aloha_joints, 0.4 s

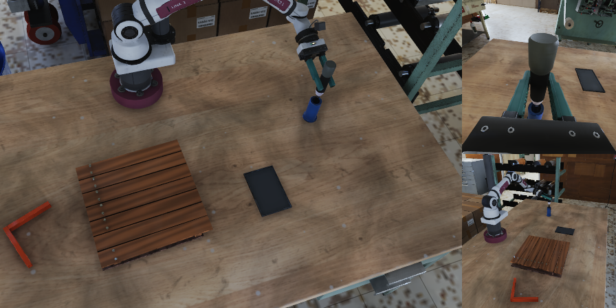R joints -85 61 68 -105 86 -79, 276 523 179, 95 5 -32, 5 -100 0, 30. Camera 1003 -117 1210, -47 24 -85, 32 94 8
[-1.482, 1.066, 1.181, -1.836, 1.497, -1.380, 0.37]

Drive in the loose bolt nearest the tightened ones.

[-1.470, 0.952, 1.189, -1.827, 1.533, -1.496, 0.00]
